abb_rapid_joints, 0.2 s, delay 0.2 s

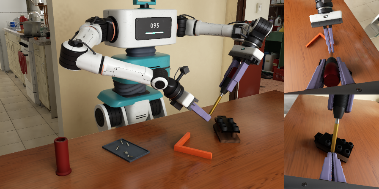R joints 76 44 -98 102 -80 28 -31, 491 -10 82, 20 74 -65, 96 -26 0, 3. L joints 85 33 -78 78 -69 82 119, 512 69 194, -14 -51 -85, -97 26 0, 32. Torso joints 329. Base. Camera 1189 -802 480, -78 55 -29, 58 82 0
T_ROB_R: MoveAbsJ [75.7,43.7,-98.0,101.5,-80.2,28.3,-30.7], vmax, fine, tool0;
T_ROB_R: g_MoveTo 2.7;
T_ROB_L: MoveAbsJ [84.6,33.2,-77.6,78.4,-68.6,82.3,119.2], vmax, fine, tool0;
T_ROB_L: g_MoveTo 32.0;
Set_torso [329.4];
Set_base [0.0,0.0,0.0];

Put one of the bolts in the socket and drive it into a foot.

T_ROB_R: MoveAbsJ [75.6,43.9,-97.8,101.7,-80.2,27.9,-30.8], vmax, fine, tool0;
T_ROB_R: g_MoveTo 0.0;
T_ROB_L: MoveAbsJ [84.1,32.9,-77.9,78.8,-69.0,81.5,119.6], vmax, fine, tool0;
T_ROB_L: g_MoveTo 22.0;
